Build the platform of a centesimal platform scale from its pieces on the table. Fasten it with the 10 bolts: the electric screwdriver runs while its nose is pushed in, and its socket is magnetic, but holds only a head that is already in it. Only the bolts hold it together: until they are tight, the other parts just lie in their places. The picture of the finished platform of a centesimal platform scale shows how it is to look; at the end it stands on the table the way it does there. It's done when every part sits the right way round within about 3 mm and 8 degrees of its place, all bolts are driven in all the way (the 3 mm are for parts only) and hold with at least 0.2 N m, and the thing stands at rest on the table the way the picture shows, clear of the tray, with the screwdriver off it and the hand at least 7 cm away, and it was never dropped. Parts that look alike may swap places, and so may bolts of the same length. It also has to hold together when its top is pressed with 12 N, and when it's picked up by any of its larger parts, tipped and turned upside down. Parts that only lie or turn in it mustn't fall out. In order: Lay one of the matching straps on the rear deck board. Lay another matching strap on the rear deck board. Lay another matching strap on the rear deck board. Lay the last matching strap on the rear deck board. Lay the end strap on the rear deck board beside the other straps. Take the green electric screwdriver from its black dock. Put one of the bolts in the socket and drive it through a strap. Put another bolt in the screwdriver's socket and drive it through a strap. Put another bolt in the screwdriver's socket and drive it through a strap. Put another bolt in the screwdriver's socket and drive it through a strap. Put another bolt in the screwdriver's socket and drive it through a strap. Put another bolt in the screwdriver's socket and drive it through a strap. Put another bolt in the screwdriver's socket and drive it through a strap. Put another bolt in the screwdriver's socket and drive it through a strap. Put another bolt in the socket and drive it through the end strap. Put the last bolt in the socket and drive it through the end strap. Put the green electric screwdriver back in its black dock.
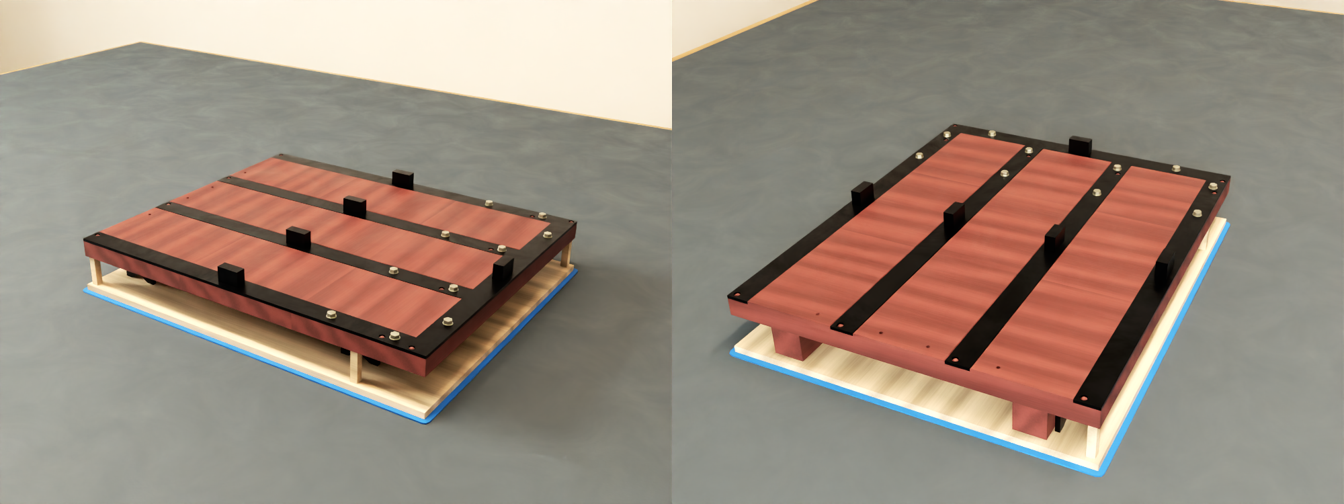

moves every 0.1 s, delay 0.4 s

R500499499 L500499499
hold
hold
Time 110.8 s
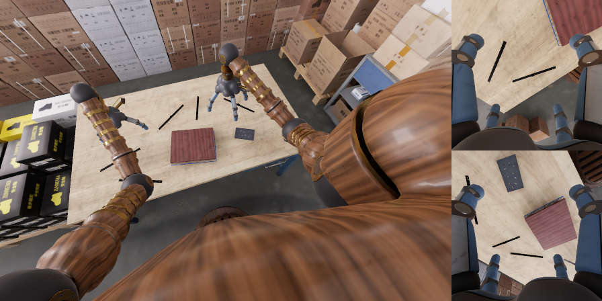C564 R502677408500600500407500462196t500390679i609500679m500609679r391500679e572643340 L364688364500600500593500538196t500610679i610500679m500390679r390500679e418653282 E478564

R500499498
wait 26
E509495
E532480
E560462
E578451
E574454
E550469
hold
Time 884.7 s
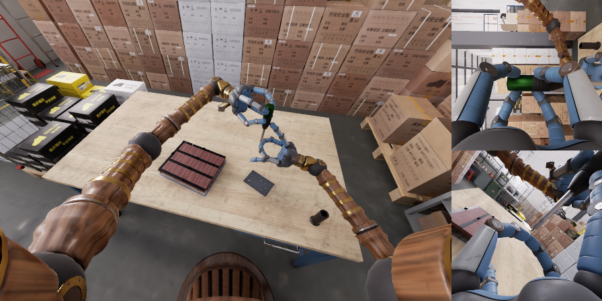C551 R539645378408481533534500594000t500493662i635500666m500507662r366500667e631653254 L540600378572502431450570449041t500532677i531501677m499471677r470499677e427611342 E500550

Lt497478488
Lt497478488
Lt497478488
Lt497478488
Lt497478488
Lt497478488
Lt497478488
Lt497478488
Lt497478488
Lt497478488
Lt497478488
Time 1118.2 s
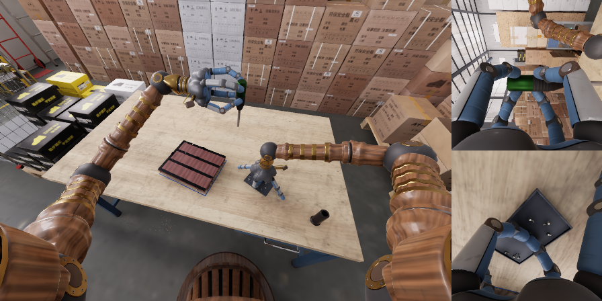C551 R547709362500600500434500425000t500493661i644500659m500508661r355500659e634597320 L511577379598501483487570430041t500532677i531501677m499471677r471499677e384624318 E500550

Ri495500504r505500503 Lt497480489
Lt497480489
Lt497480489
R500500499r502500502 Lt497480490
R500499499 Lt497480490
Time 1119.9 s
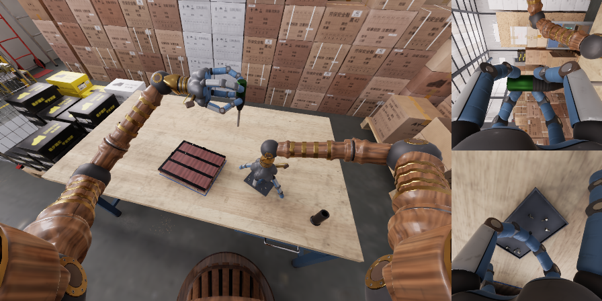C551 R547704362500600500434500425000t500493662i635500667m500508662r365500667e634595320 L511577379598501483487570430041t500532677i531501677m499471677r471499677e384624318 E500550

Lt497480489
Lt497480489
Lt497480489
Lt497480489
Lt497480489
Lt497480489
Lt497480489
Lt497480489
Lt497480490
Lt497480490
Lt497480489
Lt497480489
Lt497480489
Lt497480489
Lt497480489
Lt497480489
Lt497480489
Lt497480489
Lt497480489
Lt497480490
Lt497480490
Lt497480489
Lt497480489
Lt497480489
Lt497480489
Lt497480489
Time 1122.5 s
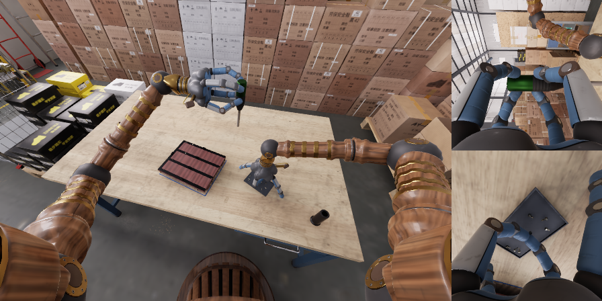C551 R547704362500600500434500425000t500493662i635500667m500508662r365500667e635595320 L511577379598501483487570430041t500532677i531501677m499471677r471499677e384624318 E500550

Lt497480489
Lt497480489
Lt497480489
Lt497480489
Lt497480490
Lt497480490
Lt497480489
Lt497480489
Lt497480489
Lt497480489
Lt497480489
Lt497480489
Lt497480489
Lt497480489
R500494499 L505499498t497480489
R500486499 L514499498t497480490
R500478500501503502500 L524498499t497480490e512496510
R500472501502509505500 L532498500t497480489
R500473501502512508500 L533498499t497480489e518495513
R500479501502514509500 L530499498t497480489
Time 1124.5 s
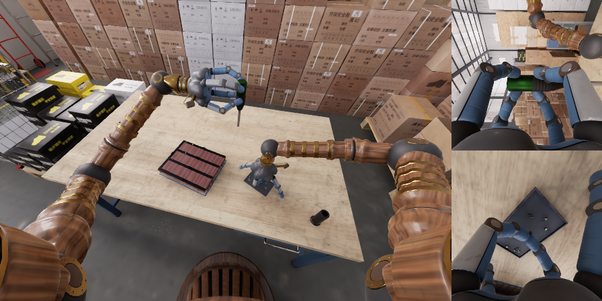C551 R547703362500600500434500425000t500493662i635500667m500508662r365500667e635593320 L513577379598501483487570430041t500532677i531501677m499471677r471499677e386624319 E500550

R500484501501515510500 L522498499t497480489
R499486502501515510500 L515499499t497480489e508498507
R500487502501515510500e513509479 L507499499t497480489
R499489501500514510500 Lt497480489
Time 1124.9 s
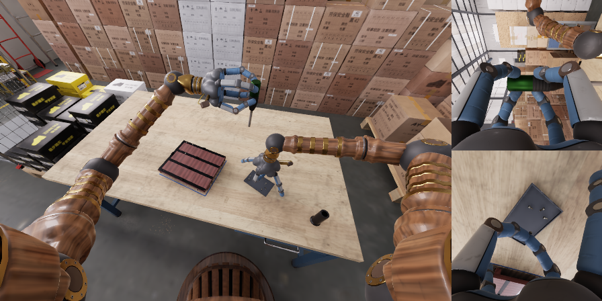C551 R547693362494600503426497433000t500493662i635500667m500508662r365500667e640592315 L525578379598501482486570430041t500532677i531501677m499471677r471499677e391623324 E500550

R498490501500514511500 Lt497480489
R498490501499514511500 Lt497480490
R498490501498514511500 Lt497480490
R499490502498514511500 L499498499t497480489
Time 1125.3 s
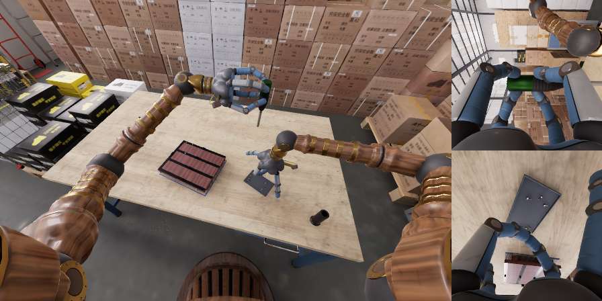C551 R546687364480598507414486452000t500493662i635500667m500508662r365500667e647595305 L532578379598501482487570430041t500532677i531501677m499471677r471499677e394621327 E500550

R499491502498514511500 Lt497480489
R498491502498513511500 Lt497480489
R498491502497513512500 Lt497480489
R499491502497513512500 Lt497480489
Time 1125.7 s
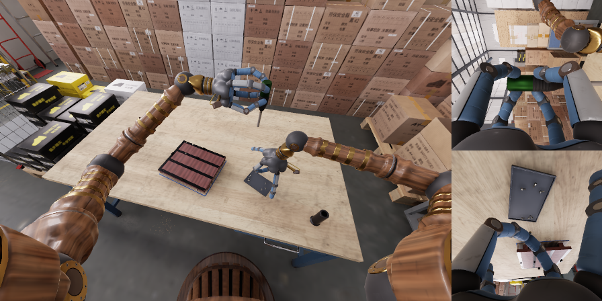C551 R545682365465593512409468474000t500493662i635500667m500508662r365500667e653604292 L532578380598501483487570430041t500532677i531501677m499471677r471499677e394622327 E500550

R499491501496512512500 Lt497480489
R498491501495512512500e500515483 Lt497480489
R499492501495512512500m500499500 Lt497480489
R499491502495512512500 Lt497480489
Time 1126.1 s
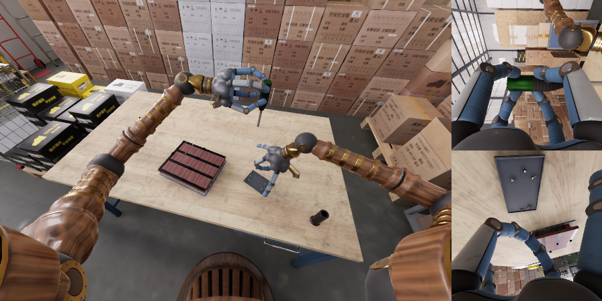C551 R545679366453587516412454493000t500493662i635500667m500508662r365500667e654609285 L532578380598501483487570430041t500532677i531501677m499471677r471499677e394621327 E500550

R499491502495511512500 Lt497480490
R498491501494511513500t500501499 Lt497480490
R498491501493511513500 Lt497480489
R499490502493510513500 Lt497480489
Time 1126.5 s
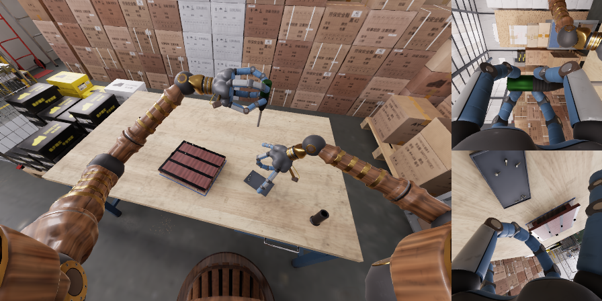C551 R544675367442579520422439513000t500493662i635500667m500508662r365500667e655616276 L532578380598501483487570430041t500532677i531501677m499471677r471499677e394621327 E500550

R498490502493509513500 Lt497480489
R498491503493509513500 Lt497480489
R498492503493509513500e493514490 Lt497480489
R498492502492508513500 Lt497480489
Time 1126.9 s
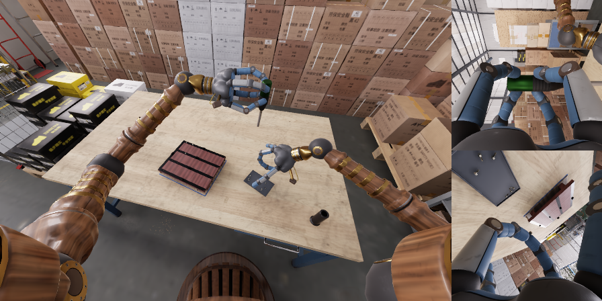C551 R543670369430567524441427534000t500493662i635500667m500508662r365500667e652626266 L532578380598501483487570430041t500532677i531501677m499471677r471499677e394621327 E500550

R499491502491508513500 Lt497480489
R499491502491508513500 Lt497480489
R498492501492507514500 Lt497480489
R498492501491506514500 Lt497480490
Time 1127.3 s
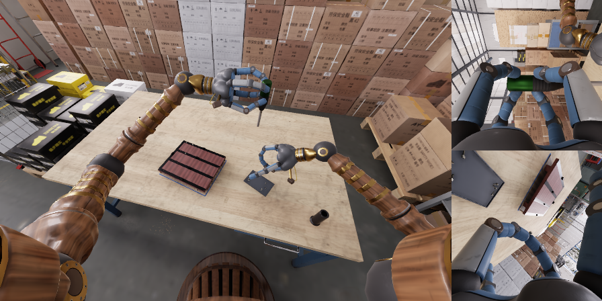C551 R543666371422557527460422548000t500493662i635500667m500508662r365500667e650631261 L532577380598501483487570430041t500532677i531501677m499471677r471499677e394621327 E500550

R497491502491506514500 Lt497480490
R498491502491506514500 Lt497480489
R498492501490505514500m500499499 Lt497480489
R498492501490504514500e489511498 Lt497480489
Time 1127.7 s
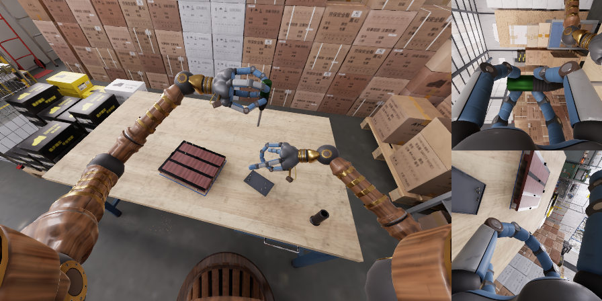C551 R542662372415544530482424563000t500493662i635500667m500508662r365500667e646637256 L532577380598501483487570430041t500532677i531501677m499471677r471499677e394621327 E500550

R498491502490504514500 Lt497480489
R498491502490503514500 Lt497480489
R498492502490503514500 Lt497480489
R497492502490502514500 Lt497480489
